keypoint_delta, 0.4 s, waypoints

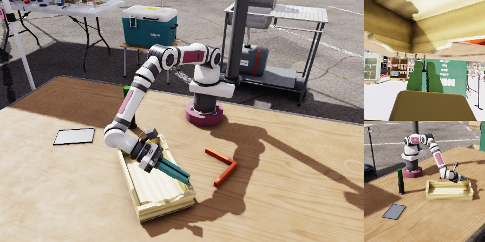R 21 601 584, 86 44 -25, 30 -3 95, 6. Camera 688, 1 56 83, 100 -2 0

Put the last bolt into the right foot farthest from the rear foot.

R500503499501501506498501497
